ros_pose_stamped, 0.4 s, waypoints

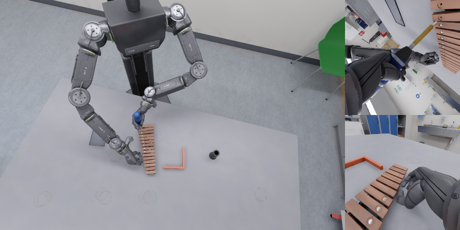R 622 -210 27, 7 59 -81, 99 -13 -1, 3, tips 14 28 90, 15 51 92, 5 37 63, -8 34 55, -18 33 50. L 492 -154 182, 98 -17 -12, 19 96 22, 0, tips 14 -48 101, 18 -60 104, 4 -34 103, -10 -49 102, -23 -47 90. Base. Camera 851 -162 1137, -35 19 -92, 38 92 5
right_pose: {position: {x: 0.6217, y: -0.2100, z: 0.0275}, orientation: {x: -0.716, y: -0.625, z: -0.232, w: 0.207}}
right_gripper: {position: 0.0030}
right_thumb: {thumb_x: 0.0144, thumb_y: 0.0280, thumb_z: 0.0904}
right_index: {index_x: 0.0154, index_y: 0.0505, index_z: 0.0916}
right_middle: {middle_x: 0.0048, middle_y: 0.0366, middle_z: 0.0628}
right_ring: {ring_x: -0.0082, ring_y: 0.0341, ring_z: 0.0552}
right_little: {little_x: -0.0182, little_y: 0.0330, little_z: 0.0500}
left_pose: {position: {x: 0.4921, y: -0.1540, z: 0.1820}, orientation: {x: 0.145, y: 0.733, z: 0.018, w: 0.664}}
left_gripper: {position: 0.0000}
left_thumb: {thumb_x: 0.0144, thumb_y: -0.0477, thumb_z: 0.1007}
left_index: {index_x: 0.0185, index_y: -0.0595, index_z: 0.1036}
left_middle: {middle_x: 0.0042, middle_y: -0.0335, middle_z: 0.1029}
left_ring: {ring_x: -0.0103, ring_y: -0.0490, ring_z: 0.1024}
left_little: {little_x: -0.0226, little_y: -0.0474, little_z: 0.0902}
base: {forward: 0.0000, left: 0.0000, turn_left: 0.000}

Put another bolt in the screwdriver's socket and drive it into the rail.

right_pose: {position: {x: 0.6224, y: -0.2052, z: 0.0207}, orientation: {x: -0.717, y: -0.625, z: -0.230, w: 0.205}}
right_gripper: {position: 0.0028}
right_thumb: {thumb_x: 0.0145, thumb_y: 0.0287, thumb_z: 0.0904}
right_index: {index_x: 0.0154, index_y: 0.0507, index_z: 0.0916}
right_middle: {middle_x: 0.0047, middle_y: 0.0366, middle_z: 0.0629}
right_ring: {ring_x: -0.0082, ring_y: 0.0341, ring_z: 0.0553}
right_little: {little_x: -0.0178, little_y: 0.0331, little_z: 0.0495}
left_pose: {position: {x: 0.4914, y: -0.1539, z: 0.1741}, orientation: {x: 0.146, y: 0.736, z: 0.017, w: 0.661}}
left_thumb: {thumb_x: 0.0126, thumb_y: -0.0596, thumb_z: 0.0948}
left_index: {index_x: 0.0189, index_y: -0.0563, index_z: 0.1037}
left_middle: {middle_x: 0.0042, middle_y: -0.0303, middle_z: 0.1006}
left_little: {little_x: -0.0229, little_y: -0.0471, little_z: 0.0903}
